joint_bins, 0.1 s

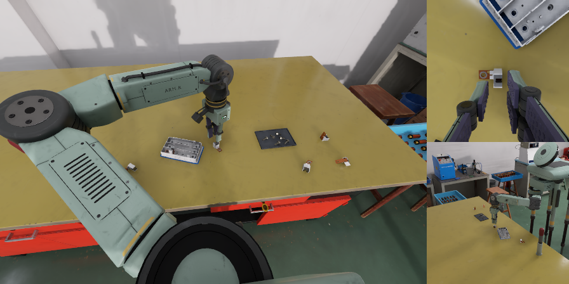R joints -52 105 86 117 -105 -86 -6, 648 -64 74, 0 0 -100, 86 51 0, 22. Torso joints 579. Base. Camera 232 -8 543, 63 -7 -77, -11 -99 0

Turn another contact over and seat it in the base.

128 128 129 128 129 128 128 47 128 128 128 128
